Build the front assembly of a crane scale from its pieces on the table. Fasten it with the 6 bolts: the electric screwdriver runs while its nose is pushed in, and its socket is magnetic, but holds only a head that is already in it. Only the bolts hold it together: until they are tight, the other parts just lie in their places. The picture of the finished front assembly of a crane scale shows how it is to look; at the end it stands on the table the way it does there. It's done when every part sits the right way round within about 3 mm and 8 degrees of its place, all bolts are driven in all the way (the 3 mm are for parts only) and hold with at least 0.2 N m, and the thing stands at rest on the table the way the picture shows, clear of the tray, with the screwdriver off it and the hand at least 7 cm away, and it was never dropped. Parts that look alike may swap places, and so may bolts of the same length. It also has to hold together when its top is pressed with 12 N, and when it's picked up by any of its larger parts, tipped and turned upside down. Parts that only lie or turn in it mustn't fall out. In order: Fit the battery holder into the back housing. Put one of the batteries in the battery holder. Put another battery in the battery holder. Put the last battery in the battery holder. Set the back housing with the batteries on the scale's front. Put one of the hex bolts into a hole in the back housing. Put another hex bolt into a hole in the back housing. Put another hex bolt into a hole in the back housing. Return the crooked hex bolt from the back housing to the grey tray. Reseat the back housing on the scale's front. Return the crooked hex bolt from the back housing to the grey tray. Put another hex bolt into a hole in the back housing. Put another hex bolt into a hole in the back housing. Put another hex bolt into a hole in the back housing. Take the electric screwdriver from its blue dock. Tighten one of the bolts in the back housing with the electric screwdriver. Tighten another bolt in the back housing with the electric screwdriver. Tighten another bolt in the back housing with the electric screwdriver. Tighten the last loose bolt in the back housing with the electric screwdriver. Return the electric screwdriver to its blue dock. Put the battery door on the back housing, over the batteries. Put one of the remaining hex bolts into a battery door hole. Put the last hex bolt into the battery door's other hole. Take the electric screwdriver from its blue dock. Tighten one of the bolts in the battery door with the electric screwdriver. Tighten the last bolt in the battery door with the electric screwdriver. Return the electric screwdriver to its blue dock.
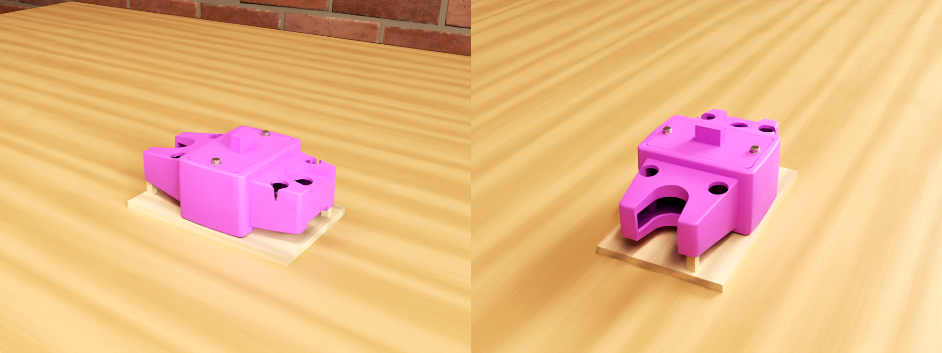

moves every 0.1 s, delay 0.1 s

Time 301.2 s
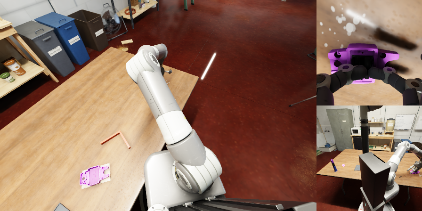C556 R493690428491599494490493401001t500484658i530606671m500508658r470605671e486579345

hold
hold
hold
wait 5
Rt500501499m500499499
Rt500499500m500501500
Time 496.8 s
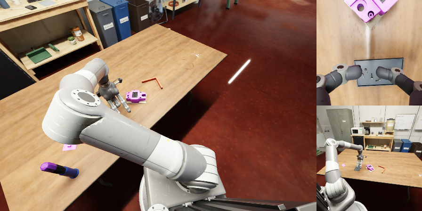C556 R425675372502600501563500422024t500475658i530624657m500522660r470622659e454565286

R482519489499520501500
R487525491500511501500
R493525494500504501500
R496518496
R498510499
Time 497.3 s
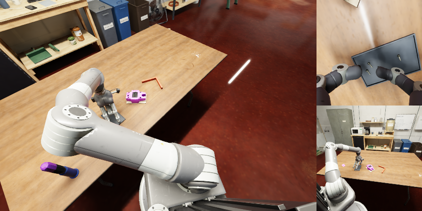C556 R417687366501600500541499409024t500475658i530624657m500522660r470622659e447575283

R500504499
hold
hold
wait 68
Rt500503500m500497500r500503497
R500501500498500504500t500505500m500495500
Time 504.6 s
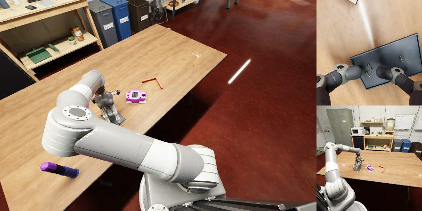C556 R417688366500600500541500409024t500475658i530624657m500522660r470622659e446576283

R500503500495500508500m500495500
R501505501492500512500t500504500r500503497
R501506500491499514500t500500499i500499501m500498499r500503498
R500505500492499513500t500501499i500493506m500496498r500499500
R500504500493500511500t500501499m500496498r500496503
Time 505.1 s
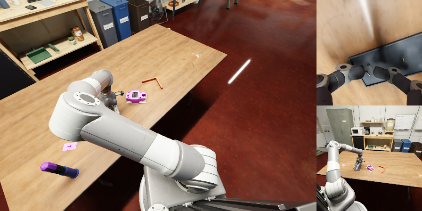C556 R417689366484598489542497410014t500480658i530624657m500517660r470622660e451571292

R500505500496500507500i500492506r500492506
R501505500t500501501i500505496m500502501r500505496
R500504500499500501500i500507494
R500502500i500507494
Ri500502498
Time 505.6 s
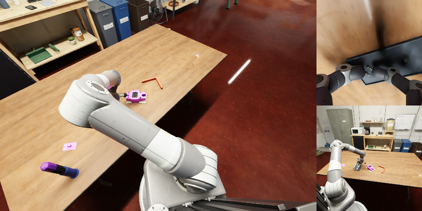C556 R416692366474595482543495410011t500481658i530623658m500515659r470622659e454570299

Ri500503497
hold
hold
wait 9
R500502500
hold
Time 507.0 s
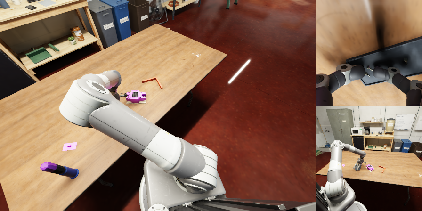C556 R416692365474595482543495410012t500481658i530622659m500516660r470625657e454571299

hold
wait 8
R501501500
hold
R500501500
hold
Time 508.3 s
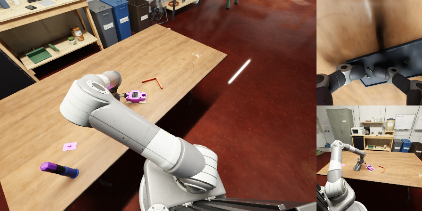C556 R416693366474595482543495410012t500481658i530622659m500516660r470625657e453571299

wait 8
Rt500505500i500502498m500496500
hold
Rm500495500
Rt500504500i500503497m500495500
Rm500495500
Rt500504500m500496500
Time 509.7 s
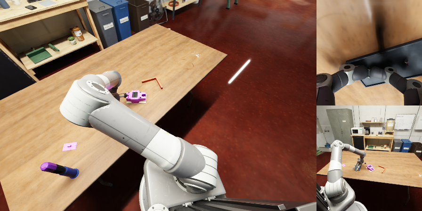C556 R416693365474595482543495410000t500487658i530621660m500510660r470625657e453571299

Rt500499500m500499500
Rt500501499i500502499m500497498r500497502
Rt500501498i500498502m500496497r500494505
Rt500502499i500496504m500496498r500493506
Ri500494505r500492506
Rr500492506
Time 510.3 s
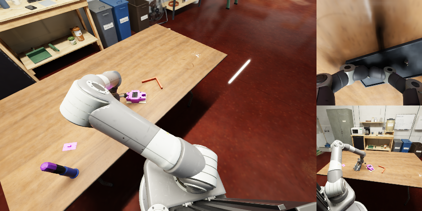C556 R416693365474595482543495410000t500487658i530621661m500509660r470620661e453571299

Ri500495504r500492505
Ri500495504r500492505
Rr500494504
hold
Rr500498501
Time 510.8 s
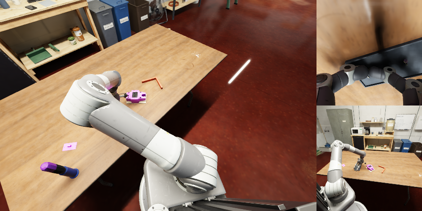C556 R417693365474595482543494410000t500487658i530619662m500509660r470607670e453571300

R499499501
R499498501i500495504
R499497501
R499497501
R500497501
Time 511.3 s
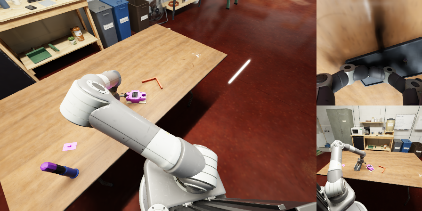C556 R416692365474595482543495410000t500487658i530618663m500509660r470605671e454570299

R500497500
R499497500
R499497500t500503498
R500497500
R500497500
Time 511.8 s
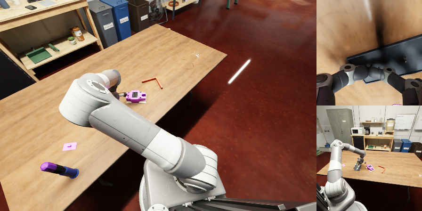C556 R416690365474595482543495410000t500487658i530615665m500508659r470605671e454569299

hold
hold
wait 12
Rm500498499
R501496501m500498500e500501497
R503488501t500502499i500501499m500499500r500502499
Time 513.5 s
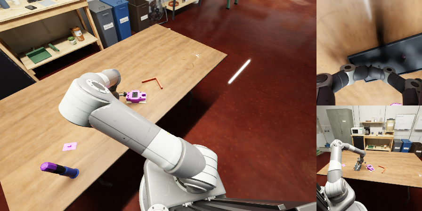C556 R416689365474595482543495410000t500487658i530614666m500508659r470605671e454569298

R505478502i500502498r500504498
R507467505501500499500i500503497r500505497
R513464508501501498500t500501499i500505496r500505497
R523470512502501497500i500507495m500499500r500505497
R532481517504501495500i500507494r500505497
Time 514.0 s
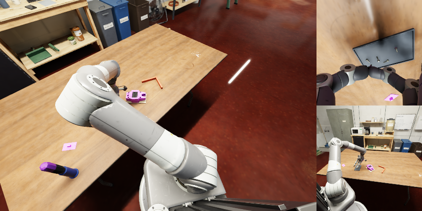C556 R421674369475596484542496409000t500487658i530612667m500508660r470611667e460560296

R537493520505502494500i500506495
R539501520506502493500i500503498r500502498
R541503522506502492500i500499501r500502498
R540503521506502492500i500499500
R538504519506503493500i500501499
